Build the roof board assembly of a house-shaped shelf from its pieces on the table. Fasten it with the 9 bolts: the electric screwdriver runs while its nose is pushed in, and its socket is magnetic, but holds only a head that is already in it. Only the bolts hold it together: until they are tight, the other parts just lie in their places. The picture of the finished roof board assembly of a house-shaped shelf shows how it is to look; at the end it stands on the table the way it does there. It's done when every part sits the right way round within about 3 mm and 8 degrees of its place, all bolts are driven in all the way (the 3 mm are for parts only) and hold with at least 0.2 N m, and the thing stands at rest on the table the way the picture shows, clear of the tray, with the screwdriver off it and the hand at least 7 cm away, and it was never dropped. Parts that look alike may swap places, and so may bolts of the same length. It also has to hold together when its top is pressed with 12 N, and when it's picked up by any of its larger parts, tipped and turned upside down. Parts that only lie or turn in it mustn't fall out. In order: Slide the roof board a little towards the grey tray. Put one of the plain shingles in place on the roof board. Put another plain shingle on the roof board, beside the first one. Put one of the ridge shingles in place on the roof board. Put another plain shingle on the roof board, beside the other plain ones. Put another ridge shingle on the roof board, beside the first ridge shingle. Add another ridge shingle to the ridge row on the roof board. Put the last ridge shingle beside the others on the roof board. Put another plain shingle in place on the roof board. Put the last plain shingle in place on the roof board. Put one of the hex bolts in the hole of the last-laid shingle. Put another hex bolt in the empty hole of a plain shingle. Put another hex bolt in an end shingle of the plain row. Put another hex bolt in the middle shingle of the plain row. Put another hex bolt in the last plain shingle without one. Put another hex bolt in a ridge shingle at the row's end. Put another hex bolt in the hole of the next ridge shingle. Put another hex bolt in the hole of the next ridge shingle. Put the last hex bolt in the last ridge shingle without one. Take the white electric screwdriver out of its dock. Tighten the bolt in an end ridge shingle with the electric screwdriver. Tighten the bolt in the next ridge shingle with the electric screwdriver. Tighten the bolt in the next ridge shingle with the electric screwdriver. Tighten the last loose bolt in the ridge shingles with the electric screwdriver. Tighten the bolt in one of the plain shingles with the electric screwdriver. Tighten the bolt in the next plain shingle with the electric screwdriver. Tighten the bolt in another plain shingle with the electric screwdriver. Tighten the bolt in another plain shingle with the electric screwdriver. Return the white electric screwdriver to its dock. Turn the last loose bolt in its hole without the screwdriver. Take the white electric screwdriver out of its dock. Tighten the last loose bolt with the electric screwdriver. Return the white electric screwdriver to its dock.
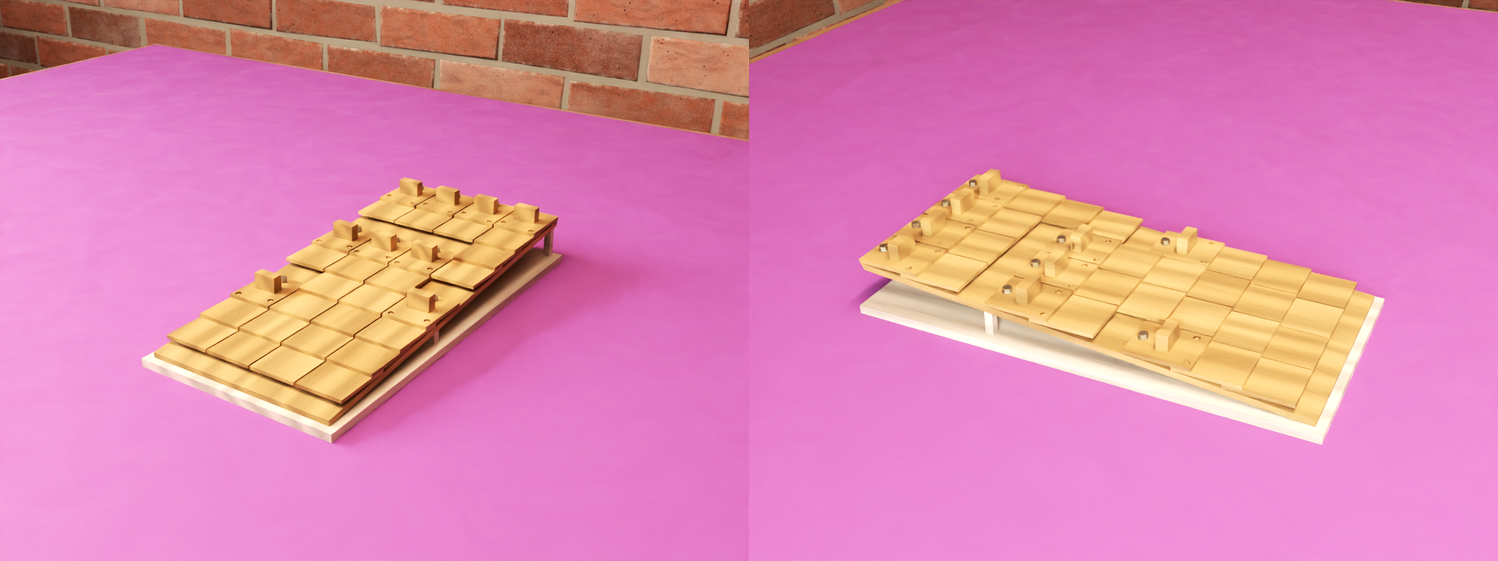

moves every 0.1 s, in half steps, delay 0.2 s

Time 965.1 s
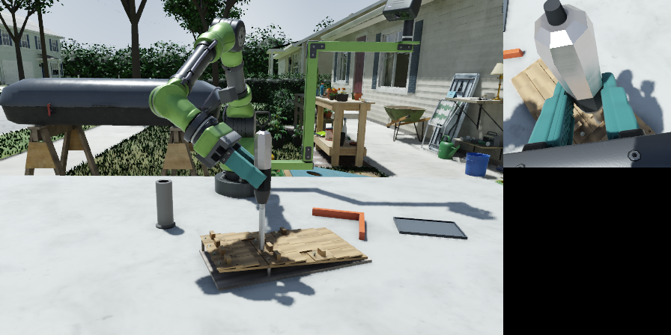C514 R507547419578560483479500402030e485476493

R500508503
R500510503
R499510502
R499510502
R502510501
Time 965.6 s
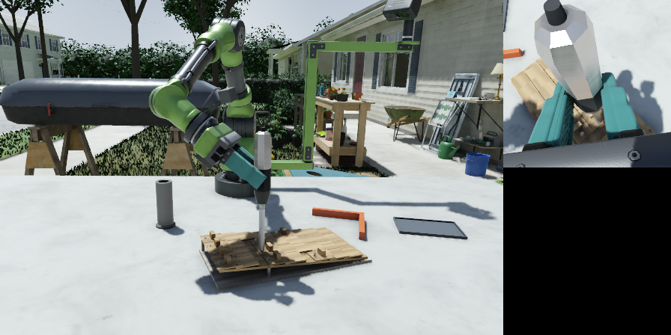C514 R507547419578560483479500402030e485476493

R502512501
hold
hold
R499510502
hold
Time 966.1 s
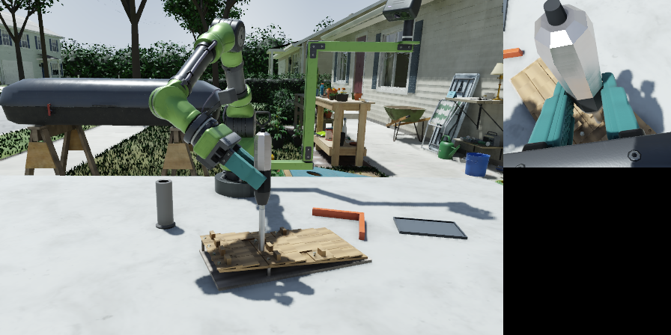C514 R507547419578560483479500402030e485476493

R500512500
R502512501
hold
hold
hold
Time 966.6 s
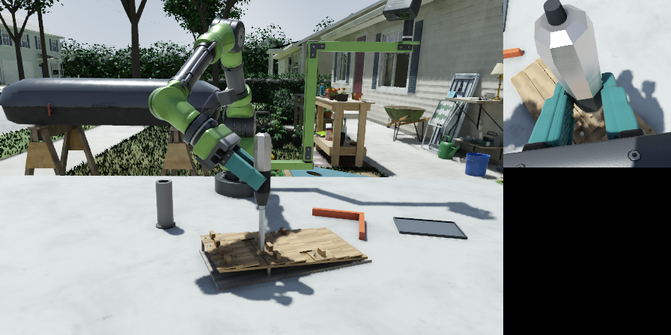C514 R507548419579560483479500402030e485477493

hold
hold
hold
hold
hold
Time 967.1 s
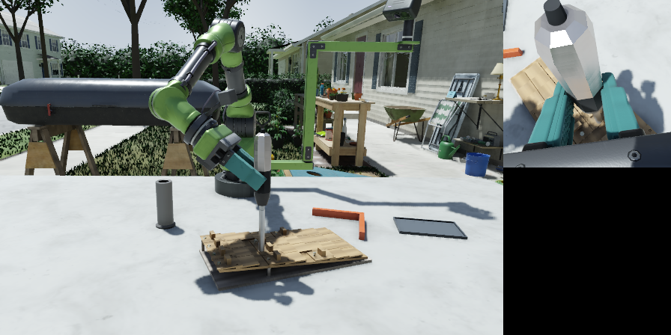C514 R507548419579560483479500402030e485477493

R502510501
hold
hold
hold
hold
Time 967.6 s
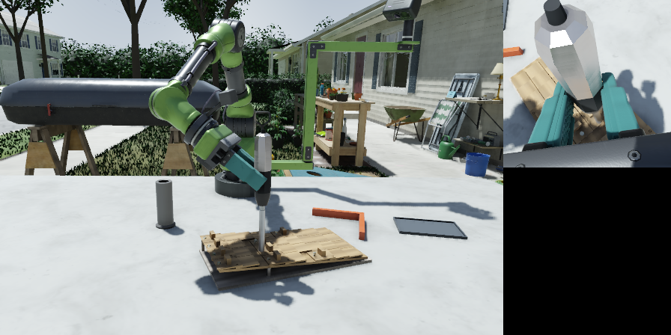C514 R507548419578560484480500402030e485477493

hold
hold
hold
hold
hold
hold
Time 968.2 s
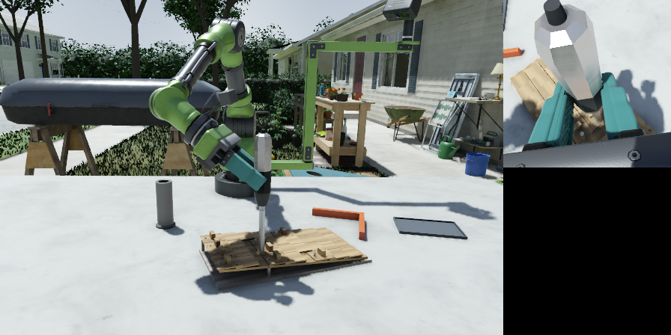C514 R507548419578560483479500402030e485477493

hold
hold
hold
hold
hold
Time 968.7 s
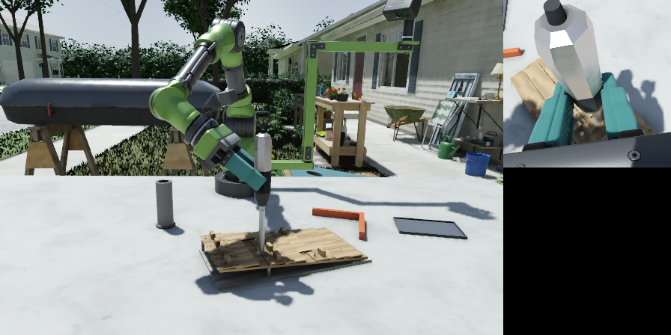C514 R507548419578560483479500402030e485477493

hold
hold
hold
hold
hold
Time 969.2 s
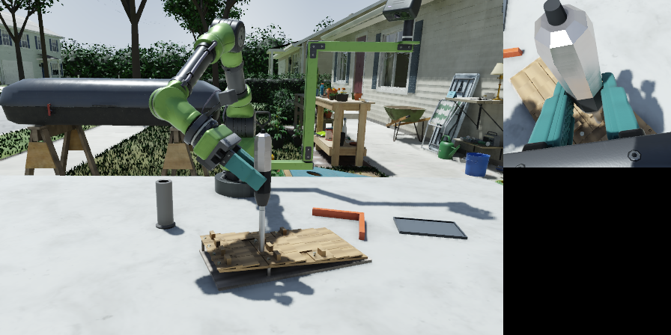C514 R507548419578560483479500402030e485477493

hold
hold
hold
hold
hold
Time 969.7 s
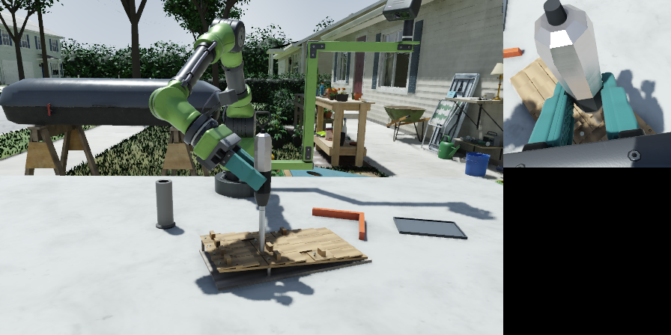C514 R507548419578560483479500402030e485477493

hold
hold
hold
hold
hold
hold
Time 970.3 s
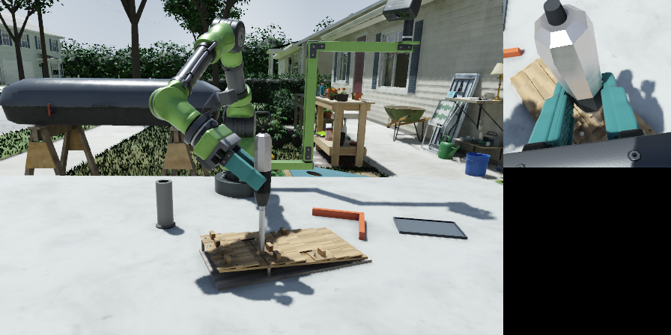C514 R507548419578560483479500402030e485477493

R502508501
R506500499500500503500
R511494499502500507500
R522498495503500515500
R532502495504500524500
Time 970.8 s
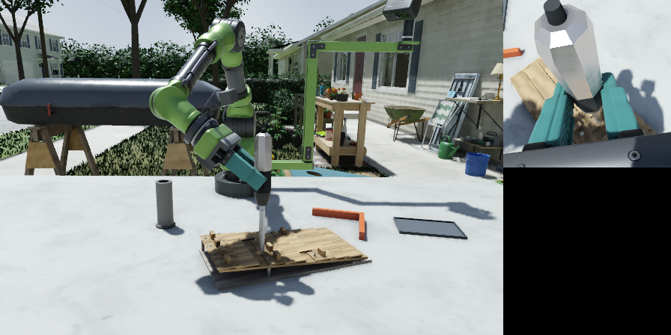C514 R507547419578560483479500402030e485476493

R535504495506500528500
R532506495507500526500
R533508494507500526500
R533508494505500525500
R528506494505500519500
